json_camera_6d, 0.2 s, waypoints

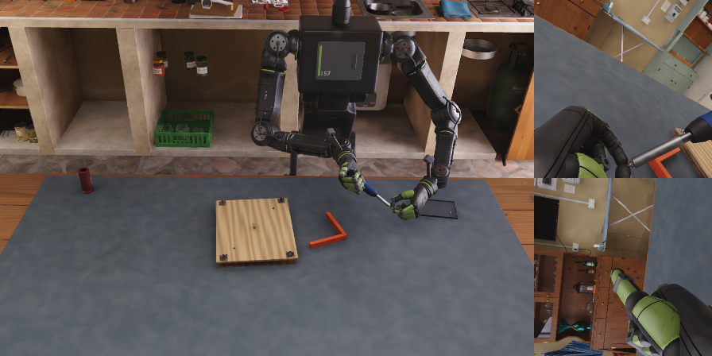R 301 -2 1657, 62 14 -78, -59 73 -34, 0, tips 65 95 80, 23 40 64, 5 41 70, -11 39 71, -29 44 70. L 406 100 1823, -95 28 15, -4 -59 81, 0, tips 17 -39 106, 19 -52 108, 6 -43 71, -10 -40 64, -21 -39 57. Base. Camera 1201, 1 -82 -57
{"right": {"position": [0.301, -0.002, 1.657], "rotation": [-0.519, -0.669, -0.532, -0.593, 0.730, -0.340], "gripper": 0.000, "thumb": [0.065, 0.095, 0.080], "index": [0.023, 0.040, 0.064], "middle": [0.005, 0.041, 0.070], "ring": [-0.011, 0.039, 0.071], "little": [-0.029, 0.044, 0.070]}, "left": {"position": [0.406, 0.100, 1.823], "rotation": [-0.313, -0.761, -0.568, -0.043, -0.586, 0.809], "gripper": 0.000, "thumb": [0.017, -0.039, 0.106], "index": [0.019, -0.052, 0.108], "middle": [0.006, -0.043, 0.071], "ring": [-0.010, -0.040, 0.064], "little": [-0.021, -0.039, 0.057]}, "base": [0.000, 0.000, 0.000]}

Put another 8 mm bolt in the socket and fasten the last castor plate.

{"right": {"position": [0.301, -0.002, 1.657], "rotation": [-0.520, -0.666, -0.535, -0.593, 0.732, -0.336], "gripper": 0.000, "thumb": [0.064, 0.095, 0.079], "index": [0.023, 0.041, 0.061], "middle": [0.005, 0.043, 0.066], "ring": [-0.012, 0.040, 0.066], "little": [-0.029, 0.044, 0.069]}, "left": {"position": [0.405, 0.100, 1.823], "rotation": [-0.316, -0.768, -0.557, -0.052, -0.572, 0.818], "gripper": 0.000, "thumb": [0.018, -0.040, 0.106], "index": [0.019, -0.051, 0.108], "middle": [0.006, -0.043, 0.071], "ring": [-0.010, -0.040, 0.064], "little": [-0.021, -0.039, 0.058]}, "base": [0.000, 0.000, 0.000]}
